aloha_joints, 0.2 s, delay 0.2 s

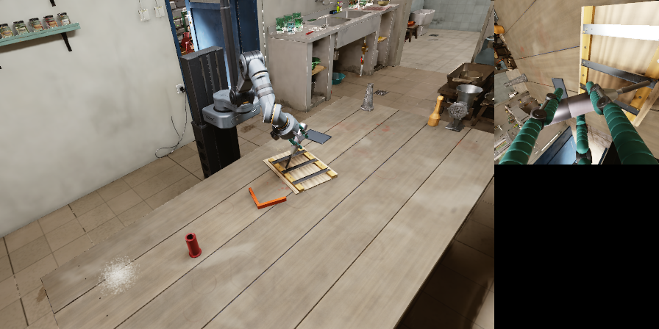R joints 5 18 36 100 13 85 79, 548 32 927, -8 66 -75, 51 -62 -60, 52. Torso joints 704. Base. Camera 1296 -894 1657, -64 51 -58, 67 73 -10
[0.082, 0.321, 0.631, 1.747, 0.220, 1.487, 1.377, 0.41, 0.704, 0.000, 0.000, 0.000]

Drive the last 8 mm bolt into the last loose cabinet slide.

[0.111, 0.291, 0.680, 1.847, 0.327, 1.678, 1.115, 0.10, 0.704, 0.000, 0.000, 0.000]
